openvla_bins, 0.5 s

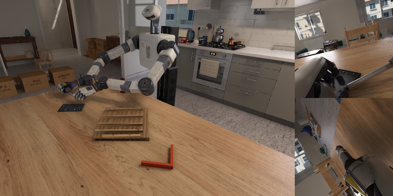R -663 -103 1251, -66 -15 -73, -59 70 40, 0, tips 68 94 79, 22 47 87, 5 44 83, -11 41 80, -29 46 76. L -490 12 1202, -63 73 26, 47 10 88, 3, tips 17 -35 106, 18 -60 108, 6 -45 65, -10 -42 57, -22 -41 51. Base. Camera 564, 1 -90 -43

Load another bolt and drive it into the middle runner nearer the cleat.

128 128 128 128 128 128 0 128 128 128 128 128 128 128 128 128 128 128 128 128 128 128 130 125 127 128 128 128 16 128 128 128 128 128 128 128 129 131 128 130 132 128 129 132 128 128 128
